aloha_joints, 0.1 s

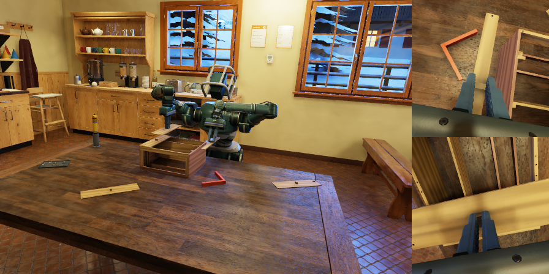R joints 127 27 -111 73 -58 97 -47, 515 -171 1003, 0 0 -100, 100 -3 0, 7. L joints 117 34 -97 108 -98 81 73, 510 100 959, 55 -2 -84, -3 -100 0, 17. Torso joints 222. Base. Camera 1874 503 1369, -92 -29 -27, -32 95 5
[2.042, 0.589, -1.688, 1.876, -1.703, 1.411, 1.274, 0.15, 2.219, 0.475, -1.944, 1.269, -1.017, 1.698, -0.824, 0.06, 0.222, 0.000, 0.000, 0.000]

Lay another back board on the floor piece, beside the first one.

[2.045, 0.589, -1.687, 1.874, -1.700, 1.414, 1.272, 0.00, 2.228, 0.474, -1.973, 1.285, -1.003, 1.673, -0.824, 0.00, 0.221, 0.000, 0.000, 0.000]
